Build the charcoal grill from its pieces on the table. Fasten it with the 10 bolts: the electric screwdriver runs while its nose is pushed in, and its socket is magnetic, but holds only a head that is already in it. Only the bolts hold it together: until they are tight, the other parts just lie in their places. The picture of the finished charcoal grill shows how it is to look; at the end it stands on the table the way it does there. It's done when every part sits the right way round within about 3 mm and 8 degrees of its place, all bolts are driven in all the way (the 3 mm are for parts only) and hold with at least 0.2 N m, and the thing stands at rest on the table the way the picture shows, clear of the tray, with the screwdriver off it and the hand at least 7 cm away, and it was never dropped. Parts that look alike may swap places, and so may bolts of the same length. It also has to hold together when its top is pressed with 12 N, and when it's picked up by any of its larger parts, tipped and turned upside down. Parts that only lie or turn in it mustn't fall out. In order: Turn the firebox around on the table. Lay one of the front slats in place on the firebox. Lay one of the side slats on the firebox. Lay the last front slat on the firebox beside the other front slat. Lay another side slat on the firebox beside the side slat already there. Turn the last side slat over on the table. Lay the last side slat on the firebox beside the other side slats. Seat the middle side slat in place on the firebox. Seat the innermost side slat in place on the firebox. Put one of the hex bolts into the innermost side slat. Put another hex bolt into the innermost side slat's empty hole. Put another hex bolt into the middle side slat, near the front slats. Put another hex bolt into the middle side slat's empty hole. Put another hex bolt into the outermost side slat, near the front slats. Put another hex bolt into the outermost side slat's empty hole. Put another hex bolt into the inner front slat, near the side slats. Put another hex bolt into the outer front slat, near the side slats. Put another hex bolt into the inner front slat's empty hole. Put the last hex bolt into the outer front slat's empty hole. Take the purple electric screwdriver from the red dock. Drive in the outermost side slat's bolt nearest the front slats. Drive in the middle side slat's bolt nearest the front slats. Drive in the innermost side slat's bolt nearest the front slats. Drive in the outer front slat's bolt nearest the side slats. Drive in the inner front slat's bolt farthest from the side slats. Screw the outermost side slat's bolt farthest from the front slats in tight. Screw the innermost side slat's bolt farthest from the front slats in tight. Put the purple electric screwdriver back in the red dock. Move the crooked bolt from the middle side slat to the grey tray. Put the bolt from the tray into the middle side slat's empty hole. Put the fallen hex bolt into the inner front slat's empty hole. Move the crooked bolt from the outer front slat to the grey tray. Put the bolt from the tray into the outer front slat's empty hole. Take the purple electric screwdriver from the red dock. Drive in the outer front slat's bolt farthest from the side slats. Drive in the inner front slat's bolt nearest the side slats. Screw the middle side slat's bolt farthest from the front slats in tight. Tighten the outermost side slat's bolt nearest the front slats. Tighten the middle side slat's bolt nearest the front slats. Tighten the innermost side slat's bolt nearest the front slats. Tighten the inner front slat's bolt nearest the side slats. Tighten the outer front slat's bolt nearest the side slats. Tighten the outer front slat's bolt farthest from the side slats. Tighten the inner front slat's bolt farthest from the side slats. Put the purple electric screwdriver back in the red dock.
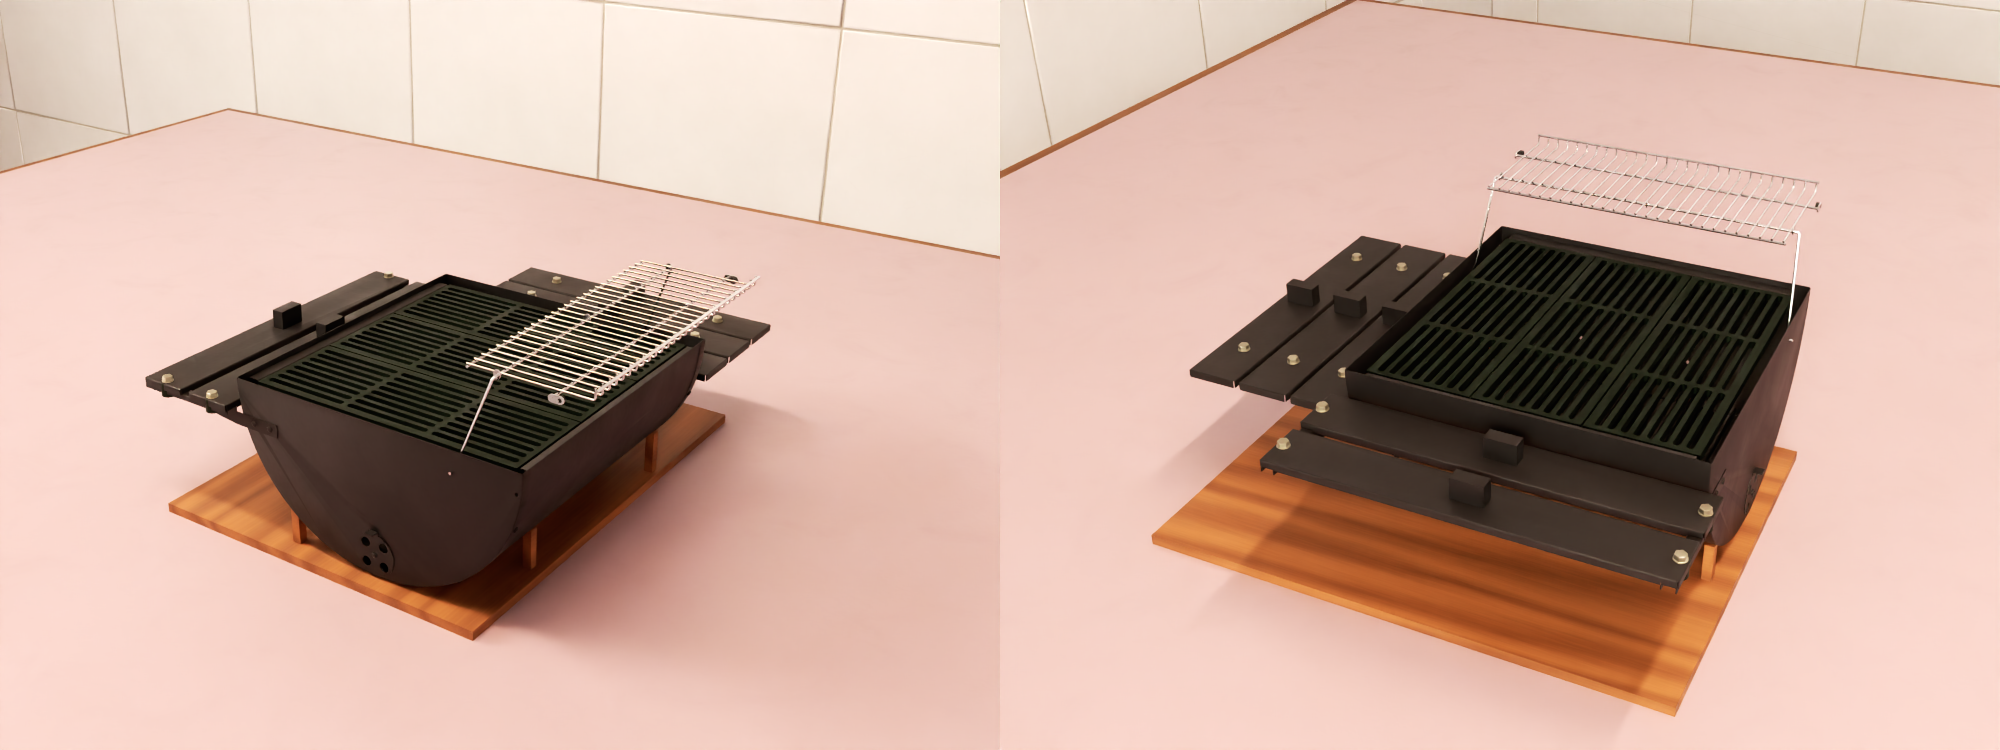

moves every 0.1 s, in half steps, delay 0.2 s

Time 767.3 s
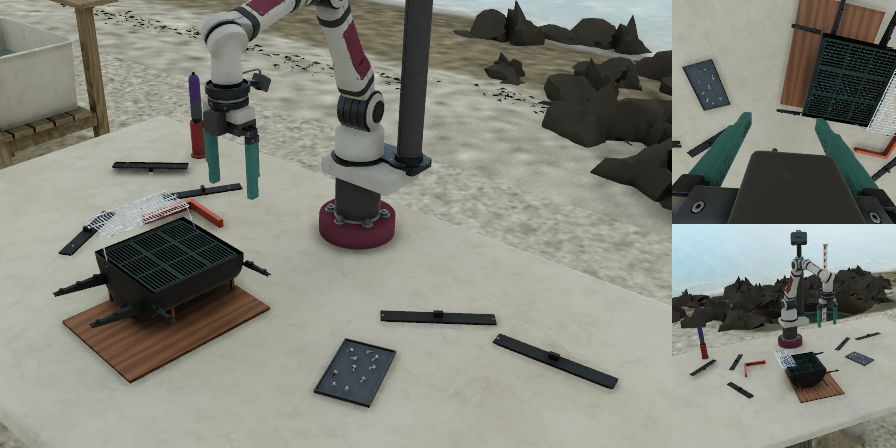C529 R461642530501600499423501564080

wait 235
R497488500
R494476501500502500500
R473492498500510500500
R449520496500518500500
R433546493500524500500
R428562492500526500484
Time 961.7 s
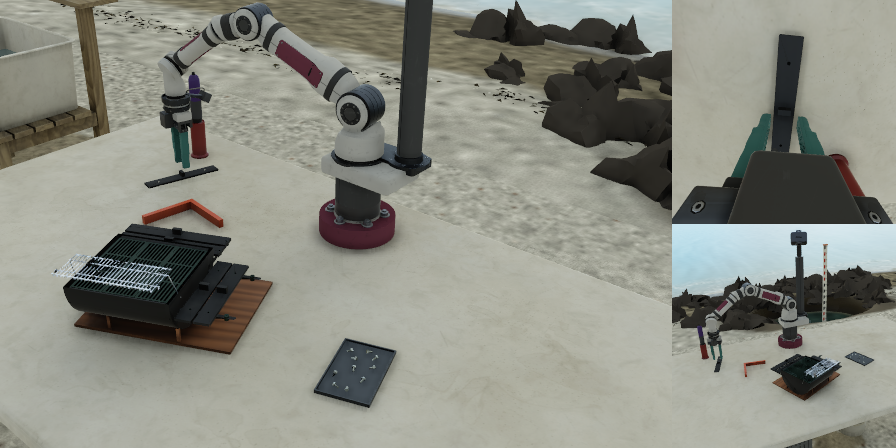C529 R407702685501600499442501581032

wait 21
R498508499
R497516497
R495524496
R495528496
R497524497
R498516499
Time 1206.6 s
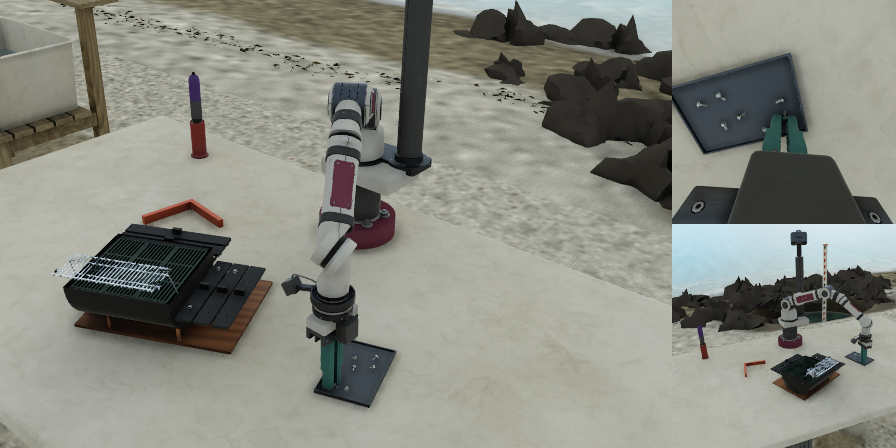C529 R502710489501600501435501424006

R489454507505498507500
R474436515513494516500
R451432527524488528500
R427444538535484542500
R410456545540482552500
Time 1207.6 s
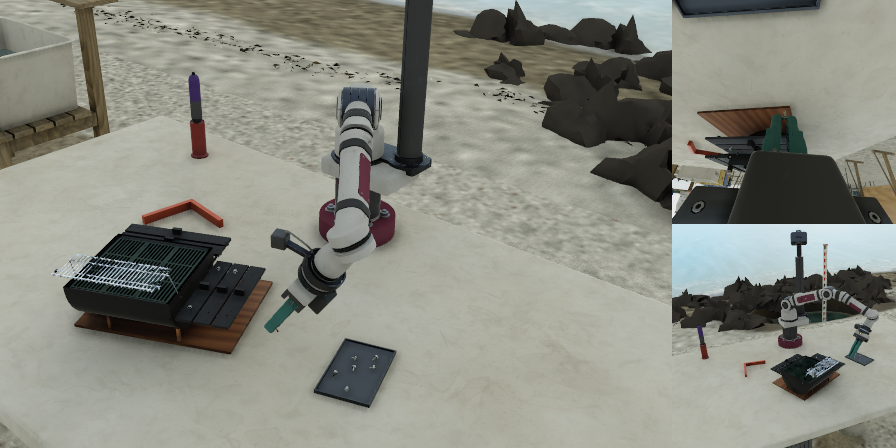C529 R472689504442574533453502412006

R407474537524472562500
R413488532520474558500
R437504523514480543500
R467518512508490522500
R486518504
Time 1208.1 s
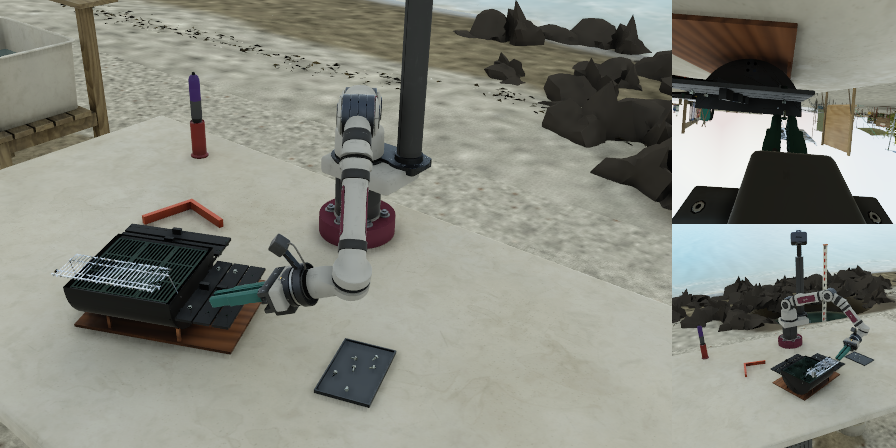C529 R449684513408530526473501404006

R496510502
hold
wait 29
R500500500499500502500
R500502500496500505500
R500506500496500505500
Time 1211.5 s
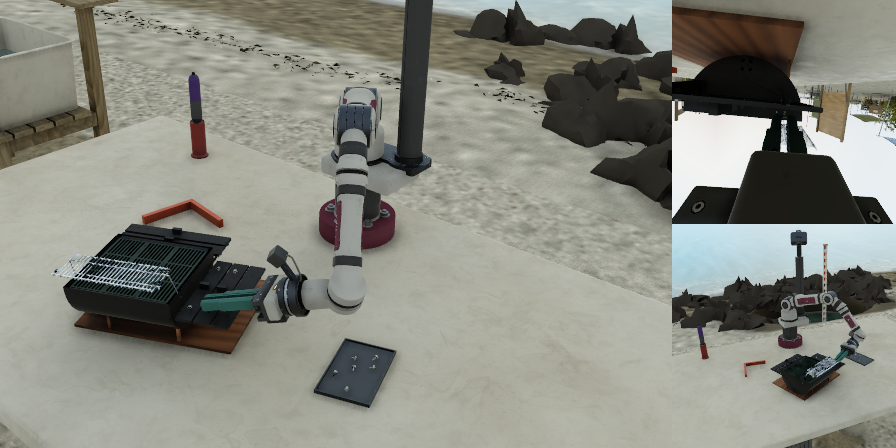C529 R448687513407527526474501404006

R500504503
R502502504
R502504504
hold
R500504500
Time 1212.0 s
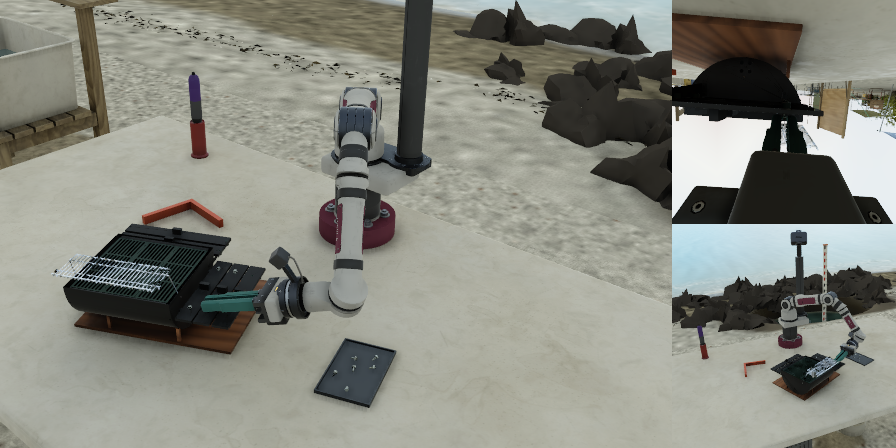C529 R448688514407525525474499403006

R500504500
R500506500
hold
hold
hold
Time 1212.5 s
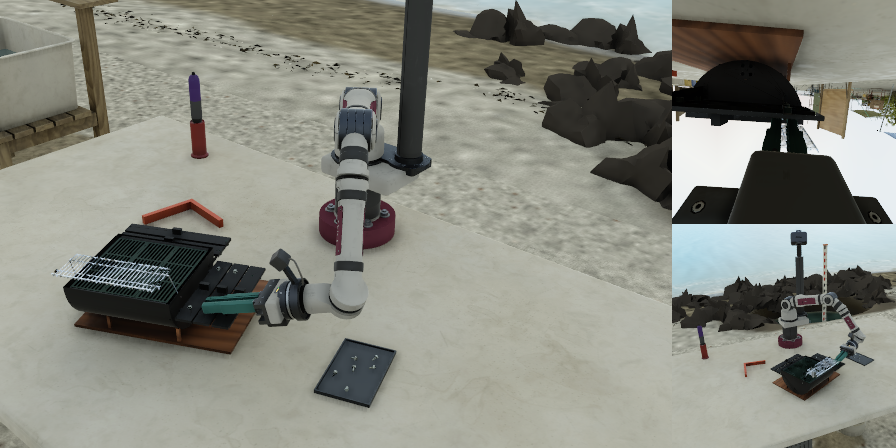C529 R448689514407525525474499404006

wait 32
R500500500501500498500
R500500500504500495500
R500500500504498493500
R498500499502498494500
R498500499503500497500
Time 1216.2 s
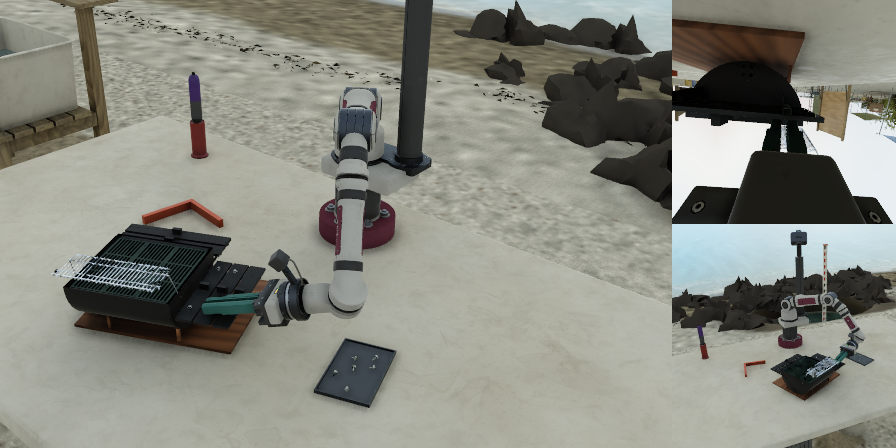C529 R448689514407528525474501403006

R500500500501500498500
R500502500
R500504500
R500504500
hold
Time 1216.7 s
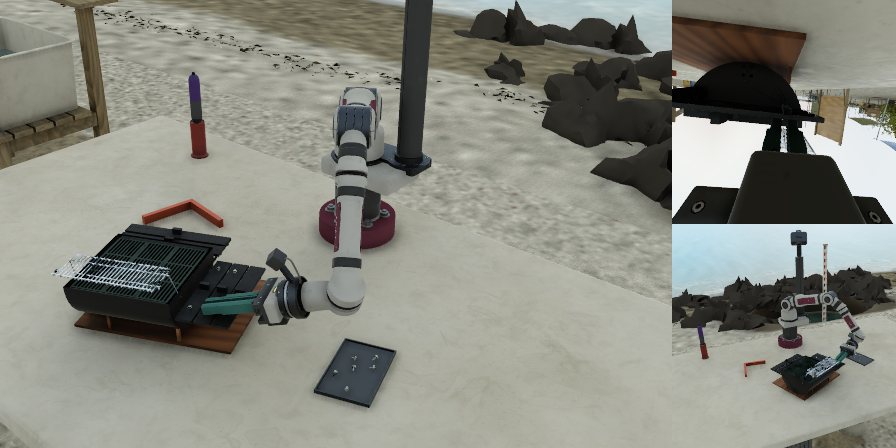C529 R448689514408529525475503403006

hold
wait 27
R500502500500500497500
R500500500497500495500
R502498501
R502496501497500497500
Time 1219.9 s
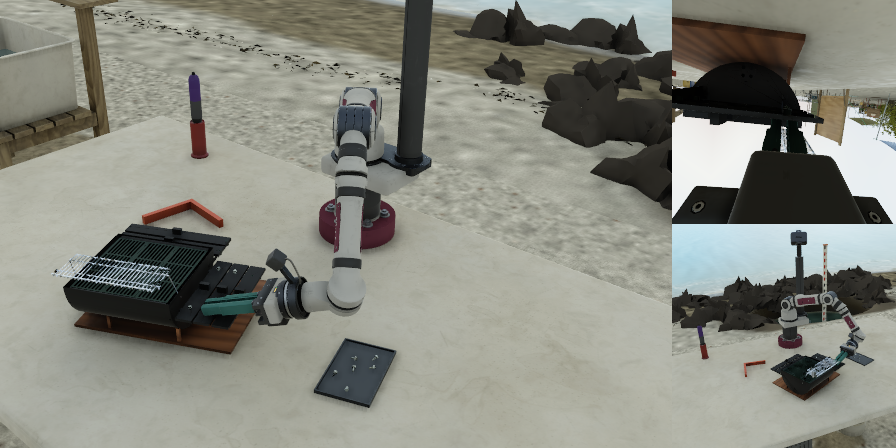C529 R448689513408529525475502403006

R500500500
R498504499
R500506500
hold
hold
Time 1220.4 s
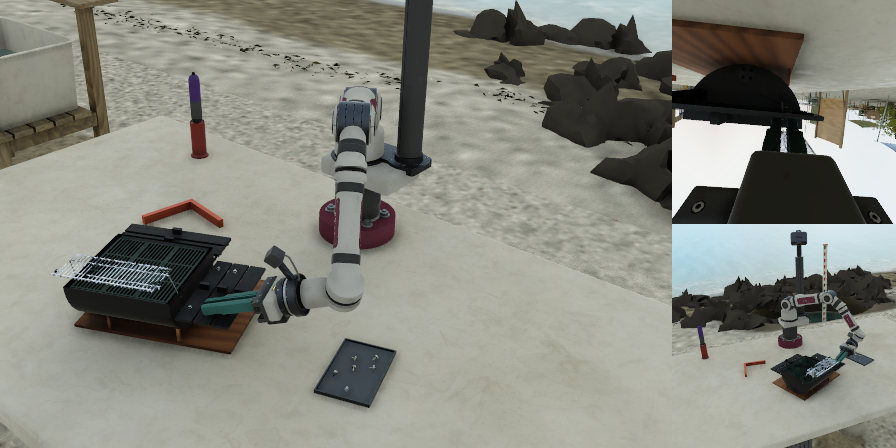C529 R448689513408531524475501403006

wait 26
R502502501501500498503
hold
R502502501500500500513
R500498500500500500500
R498496499
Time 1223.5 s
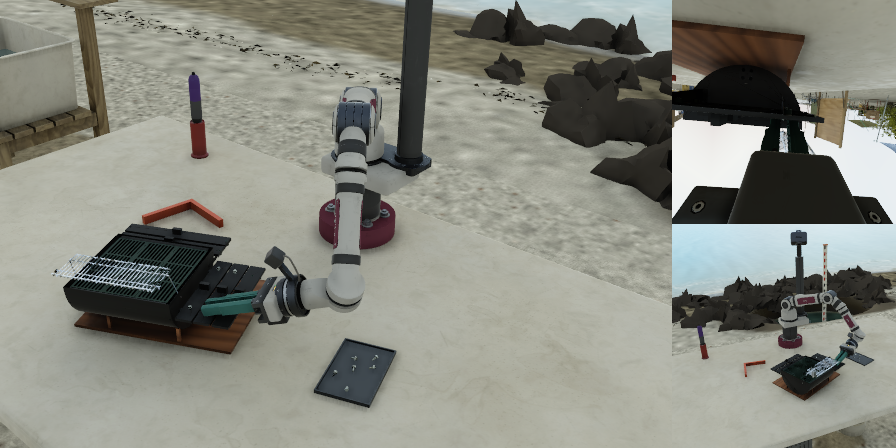C529 R448690514408531524475501403019

R498496499
R500496500
hold
hold
hold
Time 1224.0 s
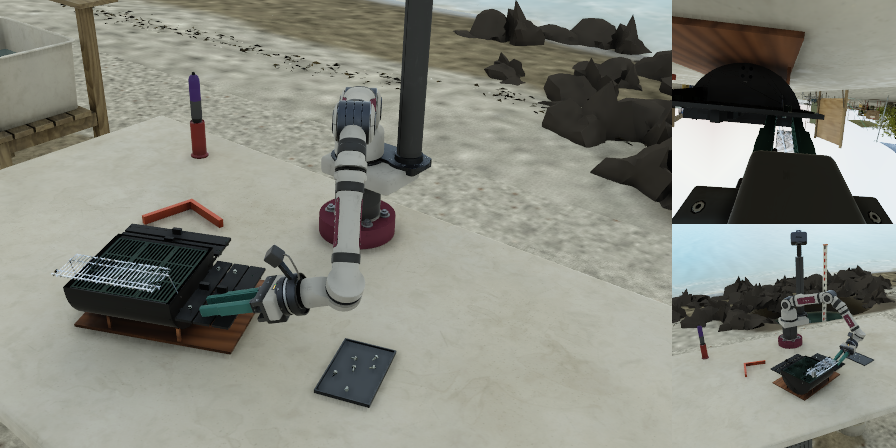C529 R448689514408531524475501403019

hold
hold
hold
hold
hold
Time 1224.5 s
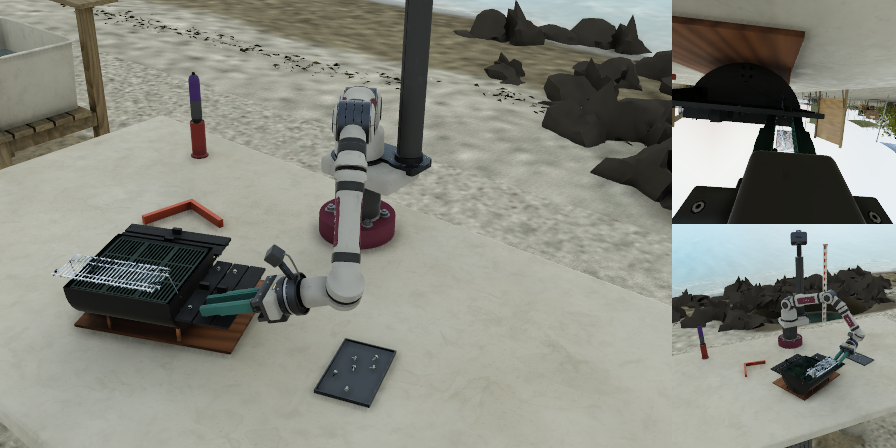C529 R448689514408531524475501403019

hold
hold
hold
hold
hold
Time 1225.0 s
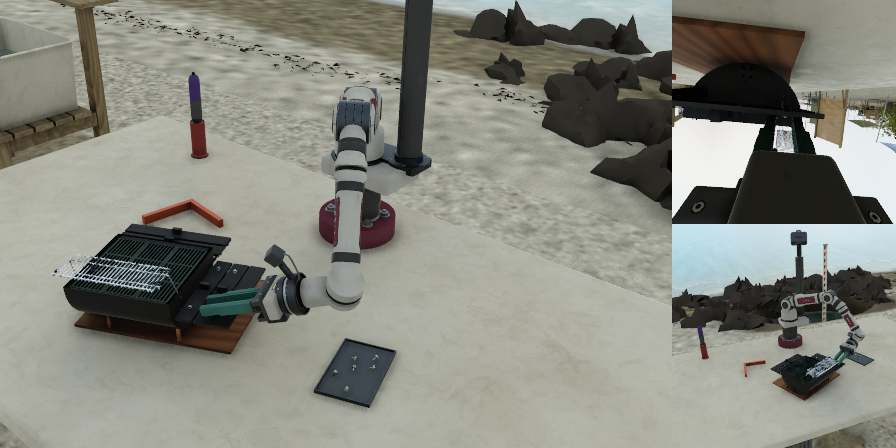C529 R448689514408531524475501403019

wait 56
R504490498497502497500
R511480499493506496500
R530482499476514491500
R551494495459524484500
R568506494449534481500
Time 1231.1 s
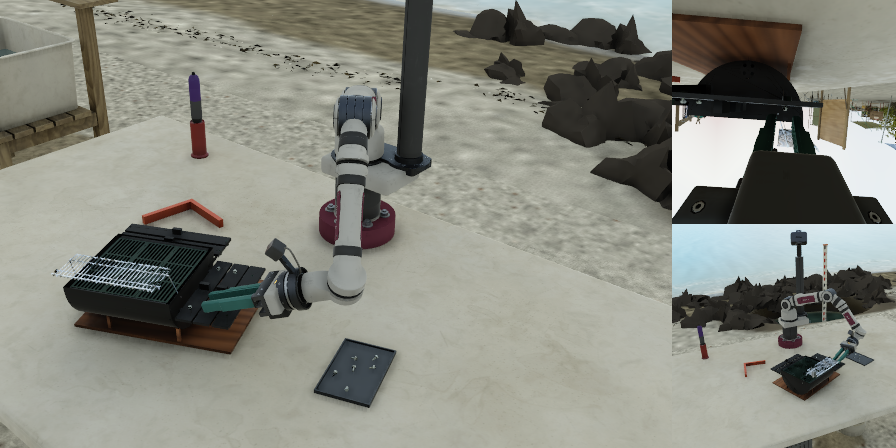C529 R451686513411537526470494405019

R577512491445540478497
R579516490444542477500
R577518491445546478500
R577518491447550479497
R577516491448552478500
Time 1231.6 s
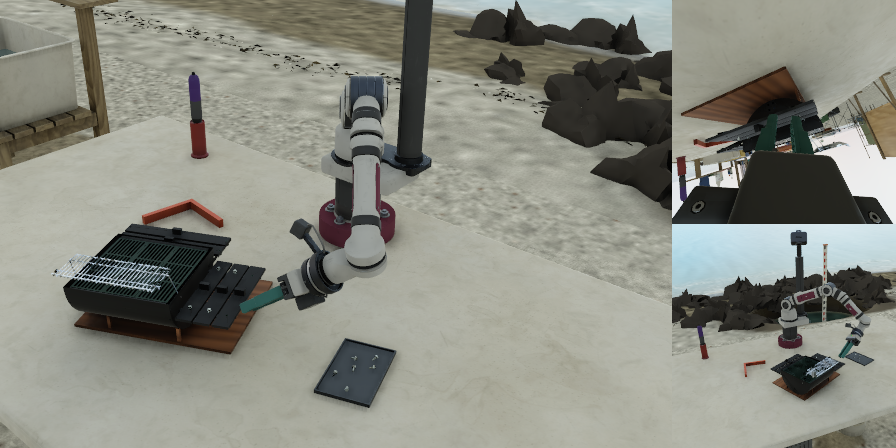C529 R468688512427563529441464428016

R576516490451554478497
R574514489454556477500
R573514490457558477500
R574514489460560477500
R574512489462560476500
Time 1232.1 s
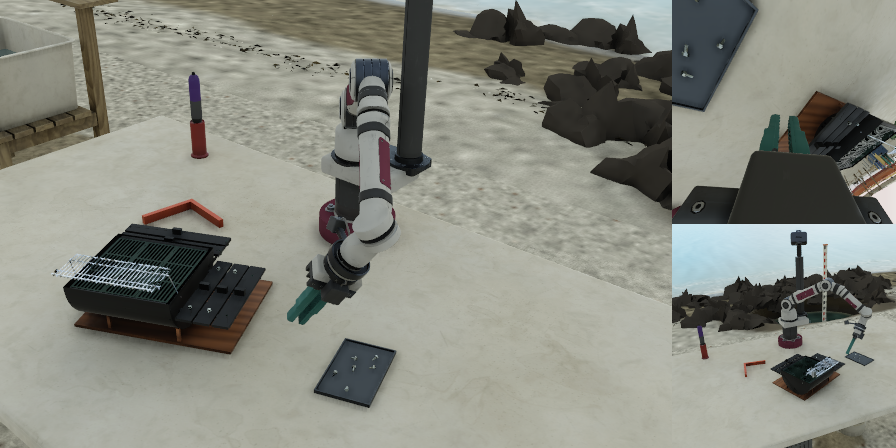C529 R488693509454586524411457484010

R571512489465562476500
R573512488468564476500
R573512488472566474500
R570516488473564473500
R563522490476560475500
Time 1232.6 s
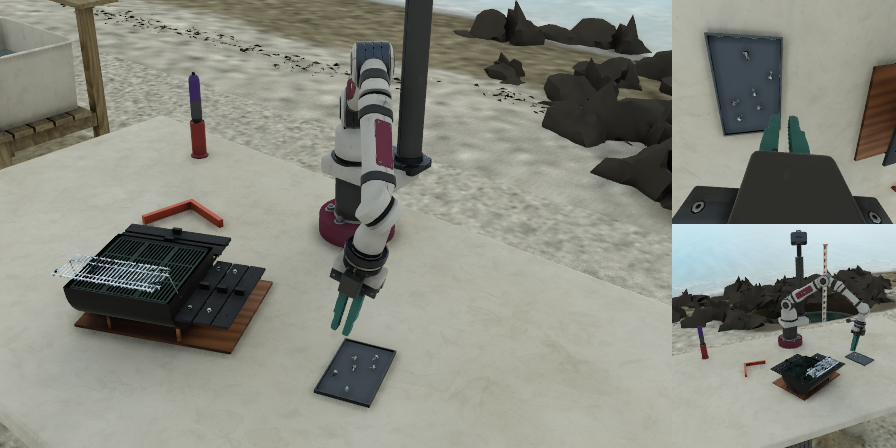C529 R510696505486598510416483552010

R545526493483544483500
R522528495491524490500
R507522498
hold
hold
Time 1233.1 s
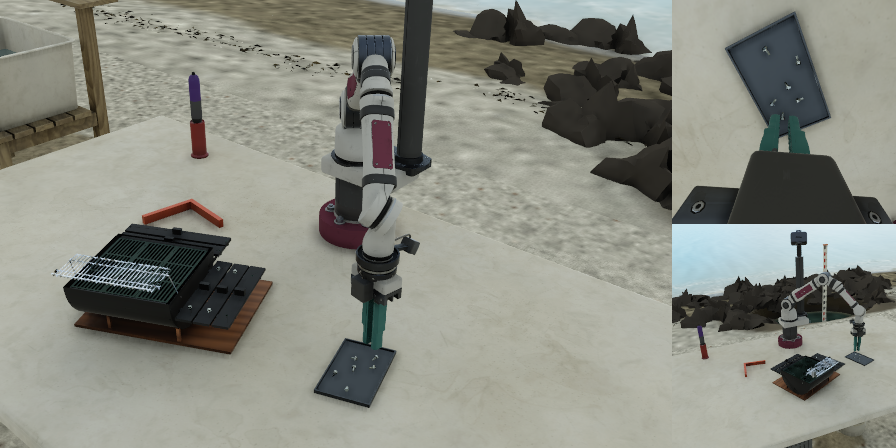C529 R519702504500600500436500577010

hold
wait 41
R502502501
R505506504
R508512506
R514520509500498500500
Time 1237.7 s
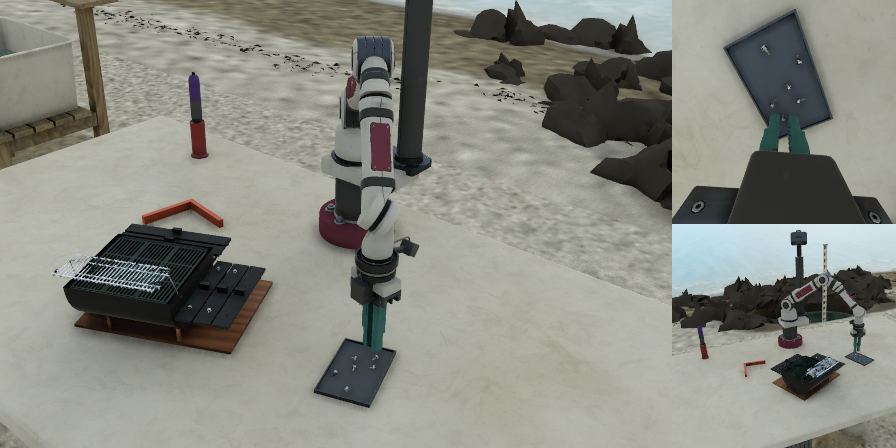C529 R520703504500600499436501577010

R517526511500496500500
R511526509
R505520504
R502514501
R500508500
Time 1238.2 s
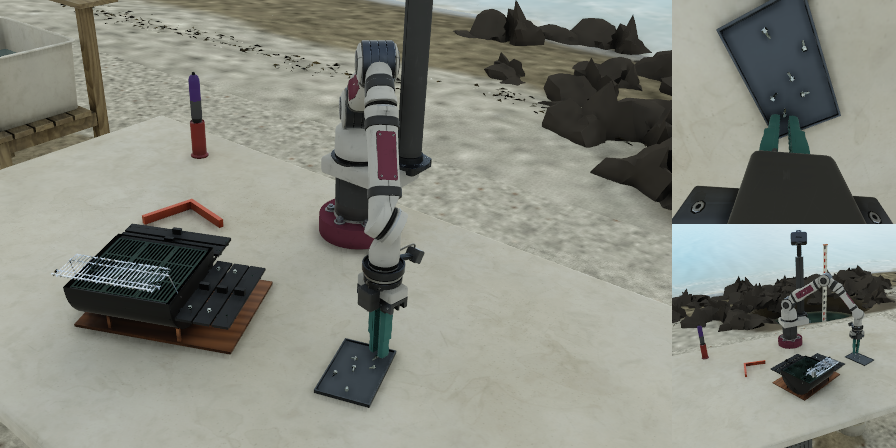C529 R522708506500600500435500576010

hold
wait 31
R500502500
R500504500500500500497
R500504500500500500507
R500504500500500500507
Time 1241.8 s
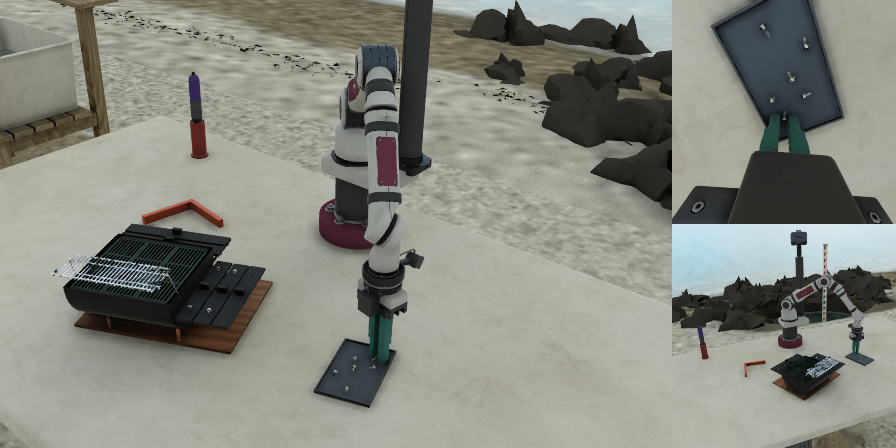C529 R522710506500600500435501576010

R500502500500500500507
hold
hold
hold
hold
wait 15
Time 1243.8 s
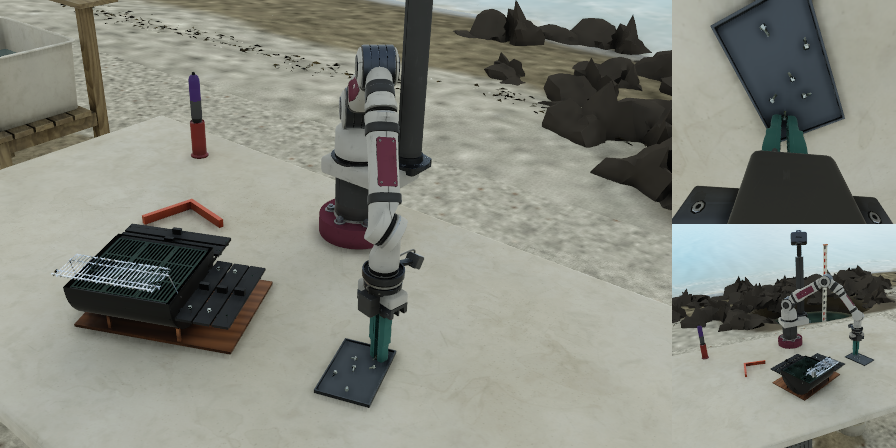C529 R522710506500600499435501576006

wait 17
R499488502502498501500
R493472505503494503500
R479460516514476509500
R461460528526456516500
R448466535532444521500
R442474538535442521500
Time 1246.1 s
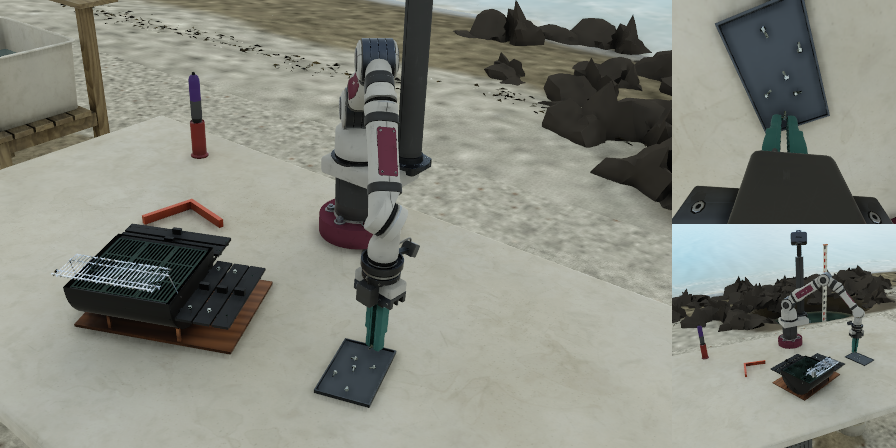C529 R518703509494600508423490563006

R443478541539440522500
R443480541540440520500
R440480541542440522500
R438478540543440520500
R437476538546442520500
